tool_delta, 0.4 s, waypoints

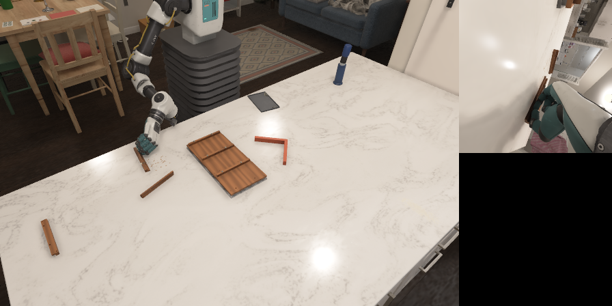R -369 821 925, -77 50 -39, 49 7 -87, 0, tips 17 40 106, 19 52 108, 7 44 71, -10 40 64, -22 39 58. Base. Camera 832, -1 67 74, 100 1 0

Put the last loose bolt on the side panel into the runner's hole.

R500500500500500500501t500494500i499505500m500500500r500500500l500500500 B500500500
